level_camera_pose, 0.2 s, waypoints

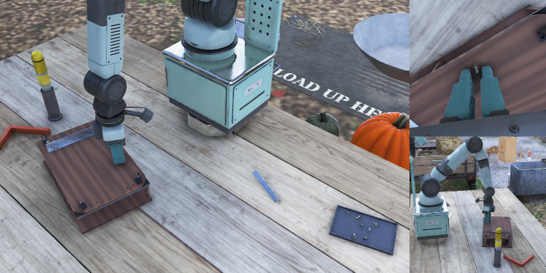R -235 779 821, -1 100 0, 23 1 -97, 14. Camera 871, -1 66 75, 100 1 0
R441695455499600500523501403014

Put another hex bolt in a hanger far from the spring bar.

R442695455487599498522501402014
